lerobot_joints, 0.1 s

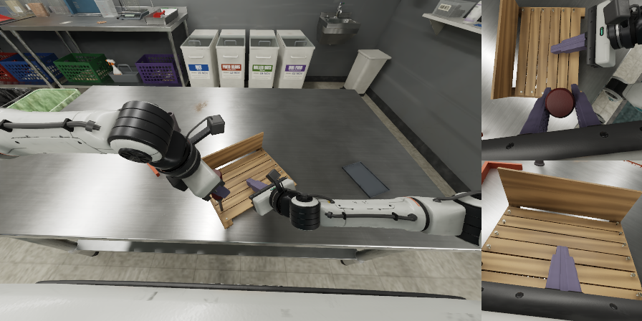R joints 56 40 -98 122 1 -55 75, 456 -24 35, 66 43 -62, 55 -84 0, 0. L joints 85 41 -84 134 74 -81 48, 360 66 164, 24 -25 -94, -72 -69 0, 37. Torso joints 339. Base. Head 2 51. Camera 145 2 543, 63 2 -77, 3 -100 0
{"right_j1.pos": 55.6, "right_j2.pos": 40.3, "right_j3.pos": -97.9, "right_j4.pos": 121.6, "right_j5.pos": 0.8, "right_j6.pos": -55.2, "right_j7.pos": 74.6, "right_grip.pos": 0, "left_j1.pos": 84.8, "left_j2.pos": 40.9, "left_j3.pos": -84.1, "left_j4.pos": 134.5, "left_j5.pos": 73.9, "left_j6.pos": -81.0, "left_j7.pos": 47.9, "left_grip.pos": 29, "t1.pos": 339.2, "forward.pos": 0.0, "left.pos": 0.0, "turn_left.pos": 0.0, "pan.pos": 1.7, "tilt.pos": 50.9}

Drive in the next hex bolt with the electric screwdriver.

{"right_j1.pos": 55.8, "right_j2.pos": 40.2, "right_j3.pos": -98.1, "right_j4.pos": 121.1, "right_j5.pos": 1.6, "right_j6.pos": -55.2, "right_j7.pos": 74.4, "right_grip.pos": 0, "left_j1.pos": 84.0, "left_j2.pos": 41.1, "left_j3.pos": -84.8, "left_j4.pos": 134.4, "left_j5.pos": 72.9, "left_j6.pos": -80.4, "left_j7.pos": 47.7, "left_grip.pos": 16, "t1.pos": 338.4, "forward.pos": 0.0, "left.pos": 0.0, "turn_left.pos": 0.0, "pan.pos": 1.8, "tilt.pos": 50.9}
